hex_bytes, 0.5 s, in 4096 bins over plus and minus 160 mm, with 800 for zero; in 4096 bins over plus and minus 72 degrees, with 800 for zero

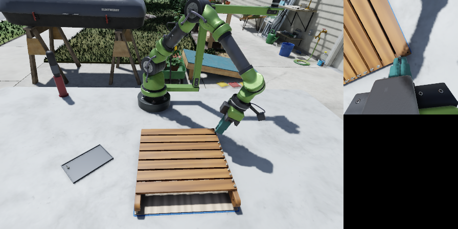R 211 475 553, -31 95 5, 20 2 98, 5. Camera 551, 3 60 80, 100 -5 0

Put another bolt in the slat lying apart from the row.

7F580182B800800800FFF
